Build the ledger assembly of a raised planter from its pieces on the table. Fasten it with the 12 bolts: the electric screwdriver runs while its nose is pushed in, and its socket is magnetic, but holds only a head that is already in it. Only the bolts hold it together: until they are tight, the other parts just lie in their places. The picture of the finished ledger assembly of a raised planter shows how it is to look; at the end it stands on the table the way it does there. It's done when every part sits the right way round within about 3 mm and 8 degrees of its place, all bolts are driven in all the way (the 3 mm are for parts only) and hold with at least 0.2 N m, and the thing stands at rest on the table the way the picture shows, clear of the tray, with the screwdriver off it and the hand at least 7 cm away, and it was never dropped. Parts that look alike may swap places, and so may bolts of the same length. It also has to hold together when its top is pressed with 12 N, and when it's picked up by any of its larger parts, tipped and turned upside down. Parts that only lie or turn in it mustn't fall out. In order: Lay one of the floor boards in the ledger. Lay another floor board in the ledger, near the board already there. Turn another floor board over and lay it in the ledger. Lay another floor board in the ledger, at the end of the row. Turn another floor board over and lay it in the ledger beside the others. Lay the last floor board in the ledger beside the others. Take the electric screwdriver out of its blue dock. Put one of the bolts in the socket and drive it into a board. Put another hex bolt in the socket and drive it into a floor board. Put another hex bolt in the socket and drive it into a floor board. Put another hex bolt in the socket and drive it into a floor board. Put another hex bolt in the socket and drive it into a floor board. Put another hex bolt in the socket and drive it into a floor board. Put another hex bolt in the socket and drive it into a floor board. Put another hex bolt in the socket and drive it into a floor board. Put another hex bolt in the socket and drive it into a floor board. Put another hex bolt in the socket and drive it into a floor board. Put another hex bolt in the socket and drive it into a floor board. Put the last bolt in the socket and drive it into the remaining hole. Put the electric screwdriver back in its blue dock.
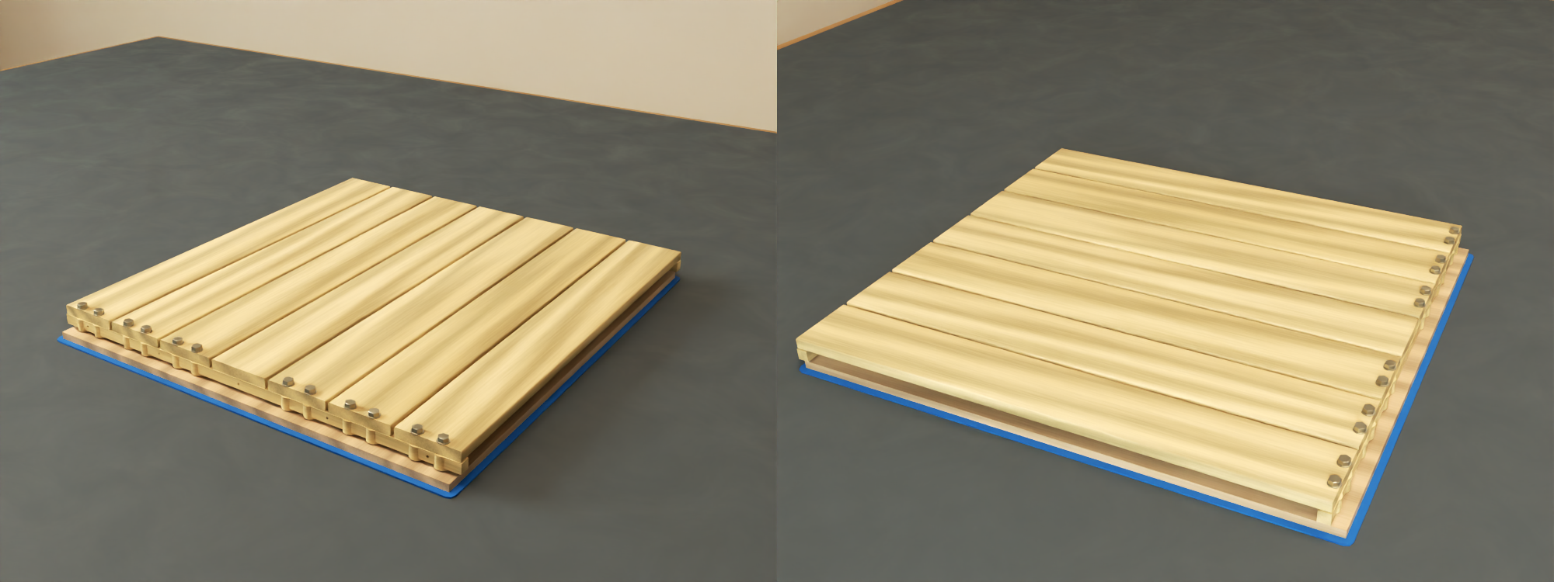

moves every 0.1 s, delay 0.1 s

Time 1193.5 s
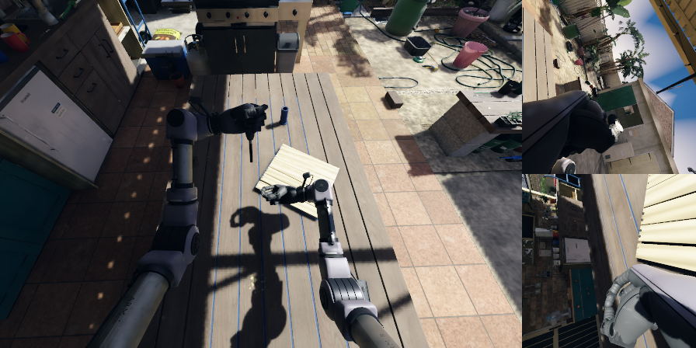C560 R503665319410481462460569560000t516540608i521552609m505544567r488541559l473539553e554647240 L506589342577469445438480424000t535438603i521464570m505465569r489469564l474468558e450623270 E500560

R486488520502500501500 L499526491500515495500i499492486m502492489r500487491l500491491
R487487519502500501500 L499527491500516495500i499492486m502492489r500487491l500491491
R492487514502500501500 L500526491500516495500i499492486m502492489r500487491l500491491
R497489509 L500521491500514496500i499492486m502492489r500487491l500491491
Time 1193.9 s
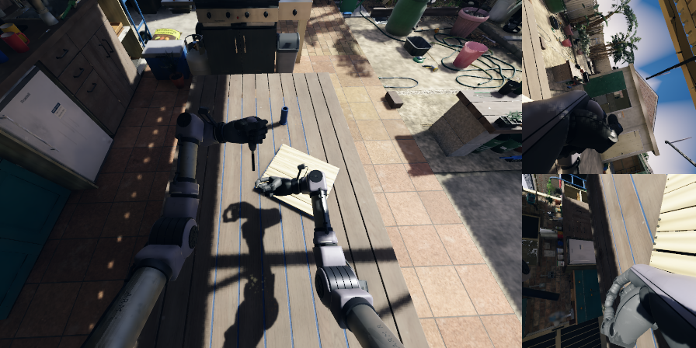C560 R497660327410480461458566562000t516540608i521552609m505544567r488541559l473539553e551642247 L505600338562463431422485439000t535438603i521464570m505465569r489469564l474468558e450617274 E500560

R500494504 L500512494501508498500i499492486m502492489r500487491l500491491
Li499492486m502492489r500487491l500491491
L499500500i499492486m502492489r500487492l500491491
R500500500 Li499492486m502492489r500487492l500491491
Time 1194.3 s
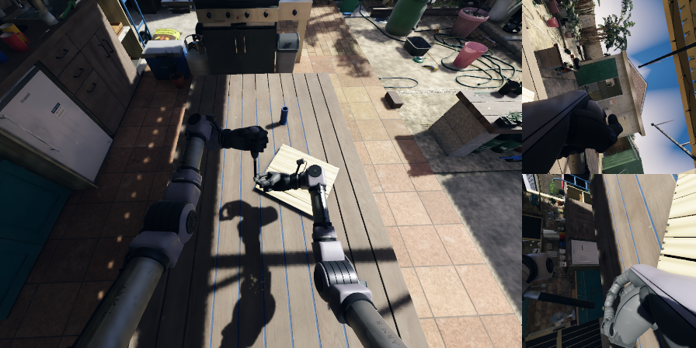C560 R496657329410480461458565563000t516540608i521552609m505544567r488541559l473539553e550641249 L505605335550460423414489449000t535438603i521464570m505465569r489469564l474468558e451608279 E500560

Li499492486m502492489r500487491l500491491
Li499492486m502492489r500487491l500491491
Li499492486m502492489r500487491l500491491
Li499492486m502492489r500487491l500491491
Li499492486m502492489r500487491l500491491
Li499492486m502492489r500487491l500491491
Li499492486m502492489r500487491l500491491
Li499492486m502492489r500487491l500491491
Li499492486m502492489r500487491l500491491
Li499492486m502492489r500487491l500491491
Li499492486m502492489r500487491l500491491
Li499492486m502492489r500487491l500491491
Li499492486m502492489r500487491l500491491
Li499492486m502492489r500487491l500491491
Li499492486m502492489r500487492l500491491
Li499492486m502492489r500487492l500491491
Li499492486m502492489r500487491l500491491
Li499492486m502492489r500487491l500491491
Li499492486m502492489r500487491l500491491
Li499492486m502492489r500487491l500491491
Li499492486m502492489r500487491l500491491
Li499492486m502492489r500487491l500491491
Li499492486m502492489r500487491l500491491
Li499492486m502492489r500487491l500491491
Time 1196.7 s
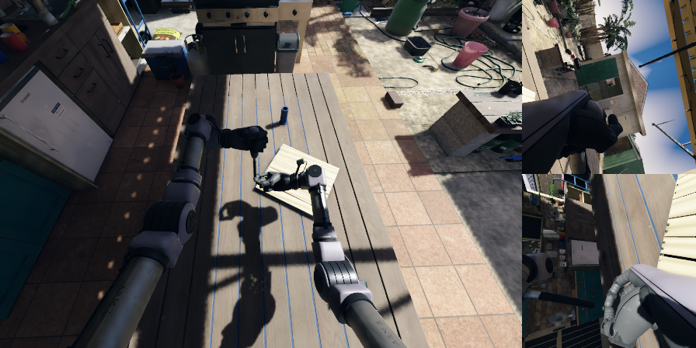C560 R496657329410480461458566563000t516540608i521552609m505544567r488541559l473539553e550641249 L505605335551460423415489449000t535438603i521464570m505465569r489469564l474468558e451608279 E500560

Li499492486m502492489r500487491l500491491
Li499492486m502492489r500487491l500491491
Li499492486m502492489r500487491l500491491
Li499492486m502492489r500487491l500491491
Li499492486m502492489r500487491l500491491
Li499492486m502492489r500487491l500491491
Li499492486m502492489r500487491l500491491
Li499492486m502492489r500487492l500491491
Li499492486m502492489r500487492l500491491
Li499492486m502492489r500487491l500491491
Li499492486m502492489r500487491l500491491
Rt500502500 Li499492486m502492489r500487491l500491491
Li499492486m502492489r500487491l500491491
Li499492486m502492489r500487491l500491491
Li499492486m502492489r500487491l500491491
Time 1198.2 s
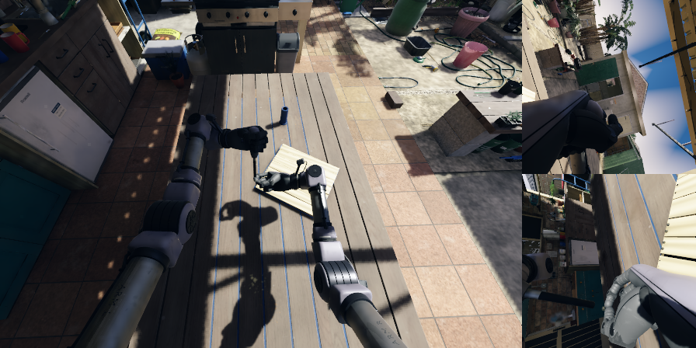C560 R496657329410480461458566563000t516541608i521552609m505544567r488541559l473539553e550641249 L505605335551460423415489449000t535438603i521464570m505465569r489469564l474468558e451608279 E500560

Li499492486m502492489r500487491l500491491
Li499492486m502492489r500487491l500491491
R500499501 Li499492486m502492489r500487491l500491491
R499496502 Li499492486m502492489r500487491l500491491
R499494503 Li499492486m502492489r500487491l500491491
R499494504 Li499492486m502492489r500487491l500491491
R499494504 Li499492486m502492489r500487491l500491491
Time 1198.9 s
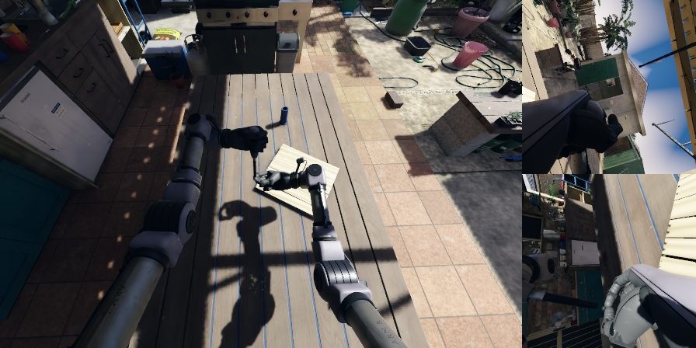C560 R496655330410480461458566563000t516541608i521552609m505544567r488541559l473539553e550641250 L505605335551460423415489449000t535438603i521464570m505465569r489469564l474468558e451608279 E500560

Li499492486m502492489r500487491l500491491
Li499492486m502492489r500487491l500491491
Li499492486m502492489r500487492l500491491
Li499492486m502492489r500487492l500491491
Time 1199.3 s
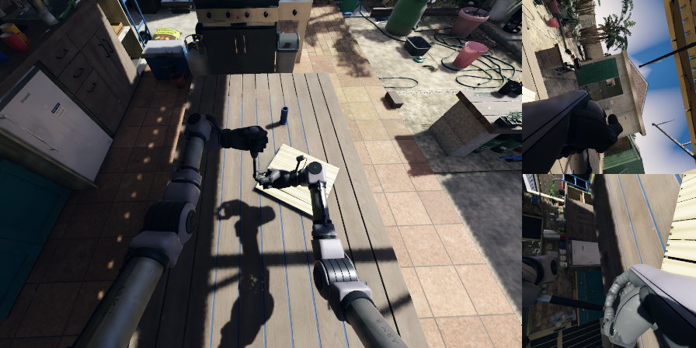C560 R496654331410480461458566563000t516541608i521552609m505544567r488541559l473539553e550640251 L505605335551460423415489449000t535438603i521464570m505465569r489469564l474468558e451608279 E500560

Li499492486m502492489r500487491l500491491
Li499492486m502492489r500487491l500491491
Li499492486m502492489r500487491l500491491
Rt501502499 Li499492486m502492489r500487491l500491491
Li499492486m502492489r500487491l500491491
Li499492486m502492489r500487491l500491491
Li499492486m502492489r500487491l500491491
Li499492486m502492489r500487491l500491491
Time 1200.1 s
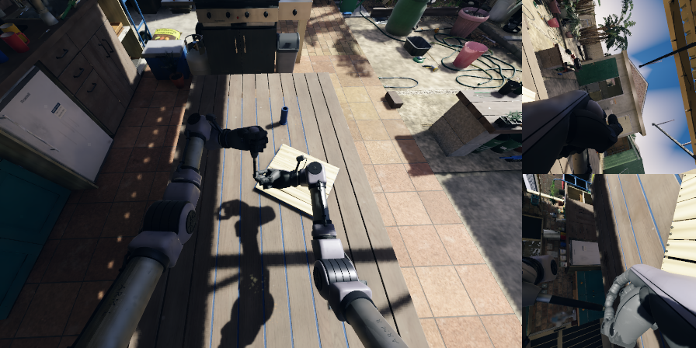C560 R496654331410480461458566563000t516540608i521552609m505544567r488541559l473539553e550640251 L505605335551460423415489449000t535438603i521464570m505465569r489469564l474468558e451608279 E500560

R499499500 Li499492486m502492489r500487491l500491491
R499497500 Li499492486m502492489r500487491l500491491
R500496501 Li499492486m502492489r500487491l500491491
R500498501 Li499492486m502492489r500487491l500491491
Li499492486m502492489r500487491l500491491
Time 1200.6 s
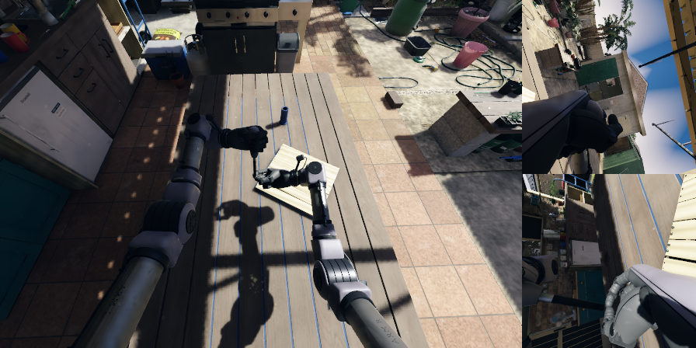C560 R496653331410480461458566563000t516540608i521552609m505544567r488541559l473539553e550640251 L505605335551461423415489449000t535438603i521464570m505465569r489469564l474468558e451608279 E500560

Li499492486m502492489r500487491l500491491
Li499492486m502492489r500487491l500491491
Li499492486m502492489r500487492l500491491
Li499492486m502492489r500487492l500491491
Li499492486m502492489r500487491l500491491
Li499492486m502492489r500487491l500491491
Li499492486m502492489r500487491l500491491
Li499492486m502492489r500487491l500491491
Li499492486m502492489r500487491l500491491
Li499492486m502492489r500487491l500491491
Li499492486m502492489r500487491l500491491
Li499492486m502492489r500487491l500491491
Li499492486m502492489r500487491l500491491
Li499492486m502492489r500487491l500491491
Li499492486m502492489r500487491l500491491
Li499492486m502492489r500487491l500491491
Li499492486m502492489r500487491l500491491
Li499492486m502492489r500487491l500491491
Li499492486m502492489r500487491l500491491
Li499492486m502492489r500487491l500491491
Li499492486m502492489r500487491l500491491
Li499492486m502492489r500487492l500491491
Li499492486m502492489r500487492l500491491
Li499492486m502492489r500487491l500491491
Li499492486m502492489r500487491l500491491
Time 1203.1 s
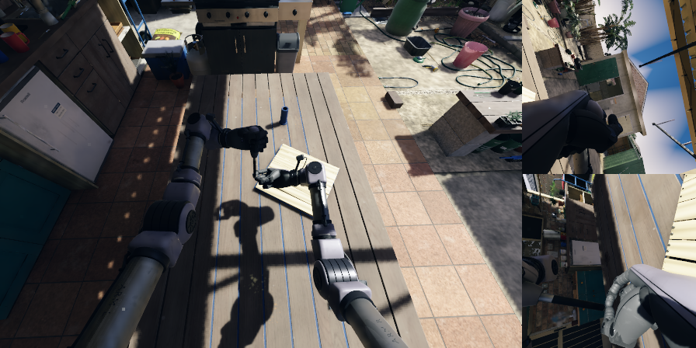C560 R496653331410480461458566563000t516540608i521552609m505544567r488541559l473539553e550640251 L505605335551461423415489449000t535438603i521464570m505465569r489469564l474468558e451608279 E500560

Li499492486m502492489r500487491l500491491
Li499492486m502492489r500487491l500491491
Li499492486m502492489r500487491l500491491
Li499492487m502492489r500487491l500491491
Li499492487m502492489r500487491l500491491
R500500500 Li499492486m502492489r500487491l500491491
R500501500 Li499492486m502492489r500487491l500491491
R500503499 Li499492486m502492489r500487491l500491491
Li499492486m502492489r500487491l500491491
R500502500 Li499492486m502492489r500487491l500491491
L500499500500500500500i499492486m502492489r500487491l500491491
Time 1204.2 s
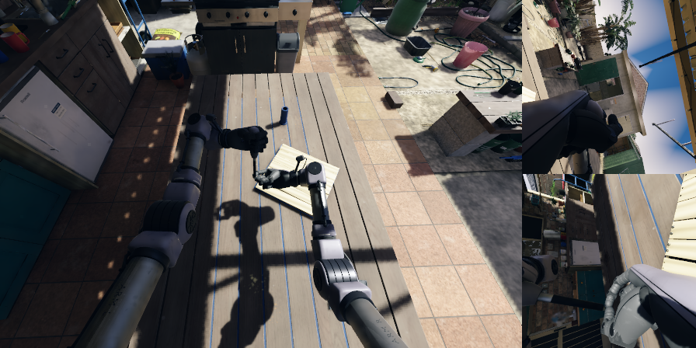C560 R496654330410480461458565563000t516540608i521552609m505544567r488541559l473539553e550640251 L505606335551460423415489449000t535438603i521464570m505465569r489469564l474468558e451608279 E500560

Li499492486m502492489r500487491l500491491
Li499492486m502492489r500487491l500491491
Li499492486m502492489r500487491l500491491
Li499492486m502492489r500487491l500491491
Li499492486m502492489r500487492l500491491
Li499492486m502492489r500487492l500491491
Li499492486m502492489r500487491l500491491
Li499492486m502492489r500487491l500491491
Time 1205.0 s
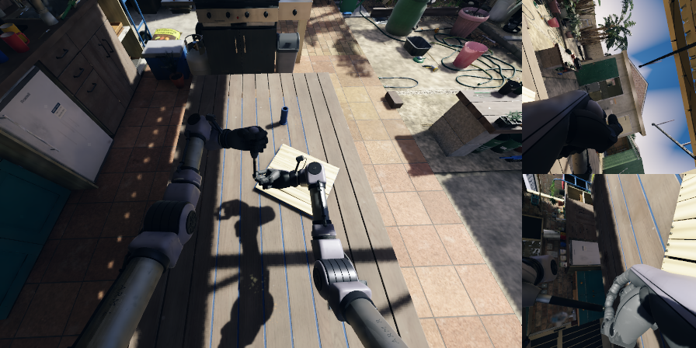C560 R496654331410480461458566563000t516540608i521552609m505544567r488541559l473539553e550640251 L505606335551460423415489449000t535438603i521464570m505465569r489469564l474468558e451608279 E500560

Li499492486m502492489r500487491l500491491
Li499492486m502492489r500487491l500491491
Li499492486m502492489r500487491l500491491
Li499492486m502492489r500487491l500491491
Li499492486m502492489r500487491l500491491
R501499501 Li499492486m502492489r500487491l500491491
R502497502 Li499492486m502492489r500487491l500491491
R501496502 Li499492486m502492489r500487491l500491491
Li499492486m502492489r500487491l500491491
Li499492486m502492489r500487491l500491491
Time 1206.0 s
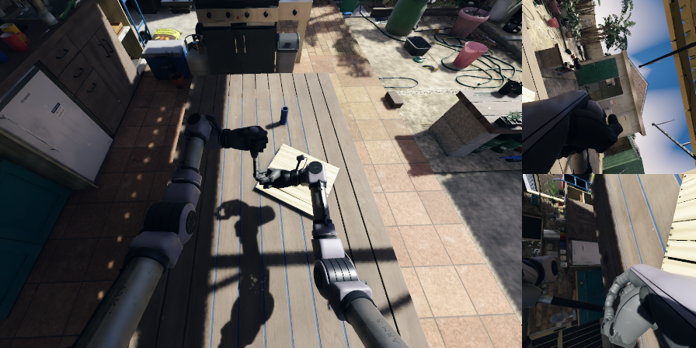C560 R496653331410480461458566563000t516540608i521552609m505544567r488541559l473539553e550640251 L505605335551460423415489449000t535438603i521464570m505465569r489469564l474468558e451608279 E500560

R500499501 Li499492486m502492489r500487491l500491491
Li499492486m502492489r500487491l500491491
Li499492486m502492489r500487491l500491491
Li499492486m502492489r500487491l500491491
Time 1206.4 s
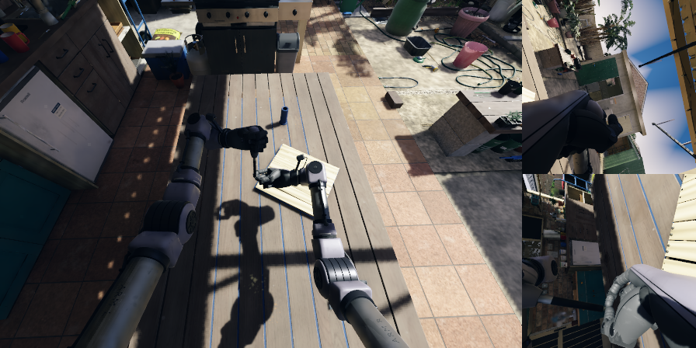C560 R496653331410480461458566563000t516541608i521552609m505544567r488541559l473539553e550640251 L505605335551461423414489449000t535438603i521464570m505465569r489469564l474468558e451608279 E500560

Li499492486m502492489r500487491l500491491
Li499492486m502492489r500487492l500491491
Li499492486m502492489r500487492l500491491
Li499492486m502492489r500487491l500491491
Li499492486m502492489r500487491l500491491
Li499492486m502492489r500487491l500491491
Li499492486m502492489r500487491l500491491
Li499492486m502492489r500487491l500491491
Li499492486m502492489r500487491l500491491
Li499492486m502492489r500487491l500491491
Li499492486m502492489r500487491l500491491
Li499492486m502492489r500487491l500491491
Li499492486m502492489r500487491l500491491
Li499492486m502492489r500487491l500491491
Li499492486m502492489r500487491l500491491
Li499492486m502492489r500487491l500491491
Li499492486m502492489r500487491l500491491
Li499492486m502492489r500487491l500491491
Li499492486m502492489r500487491l500491491
Li499492486m502492489r500487491l500491491
Li499492486m502492489r500487491l500491491
Li499492486m502492489r500487491l500491491
Li499492486m502492489r500487491l500491491
Li499492486m502492489r500487491l500491491
Li499492486m502492489r500487491l500491491
Li499492486m502492489r500487492l500491491
Li499492487m502492489r500487492l500491491
R500502499 Li499492486m502492489r500487491l500491491
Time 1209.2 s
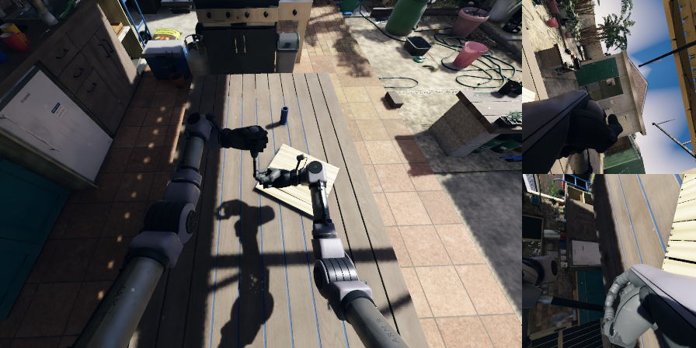C560 R496653331410480461458566563000t516541608i521552609m505544567r488541559l473539553e550640251 L505605335550461423414489449000t535438603i521464570m505465569r489469564l474468558e451608279 E500560

R500505498 Li499492486m502492489r500487491l500491491
R500508497 Li499492486m502492489r500487491l500491491
R500508497 Li499492486m502492489r500487491l500491491
Li499492486m502492489r500487491l500491491
